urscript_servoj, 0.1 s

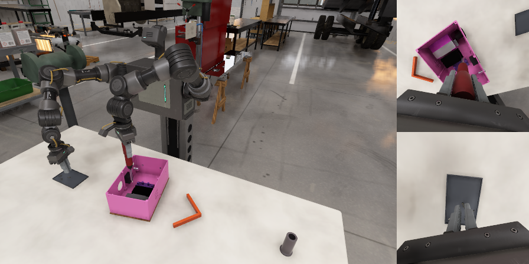R joints 100 25 -127 85 -51 15 -138, 584 -227 59, 0 13 -99, 94 34 4, 10. L joints 128 11 -127 103 -55 29 -31, 515 130 254, 0 1 -100, -50 -87 -1, 35. Torso joints 690. Base. Camera 1080 709 838, -78 -35 -53, -43 90 4
servoj([1.7404, 0.4392, -2.2202, 1.4839, -0.8900, 0.2702, -2.4124]) # right
rq_move(232) # right
servoj([2.2350, 0.1991, -2.2157, 1.8061, -0.9648, 0.5140, -0.5419]) # left
rq_move(175) # left
set_torso([0.690])
set_base([0.000, 0.000, 0.0000])

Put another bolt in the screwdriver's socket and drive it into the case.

servoj([1.7028, 0.3775, -2.2405, 1.4236, -0.9555, 0.2121, -2.4467]) # right
servoj([2.1732, 0.1936, -2.2282, 1.8161, -0.9445, 0.4434, -0.5270]) # left
rq_move(204) # left
set_torso([0.698])
set_base([0.000, 0.000, -0.0002])
